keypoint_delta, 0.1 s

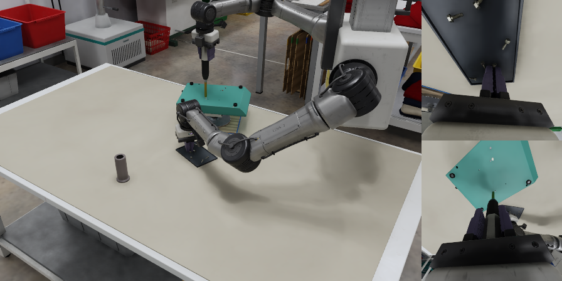R -18 583 1552, 6 99 9, 83 0 -55, 28. L -90 882 1349, -4 99 12, -96 0 -30, 3. Base. Camera 899, 0 53 85, 100 1 0

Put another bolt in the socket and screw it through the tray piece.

R499502499523500485476500516 L499500500496500499505500501
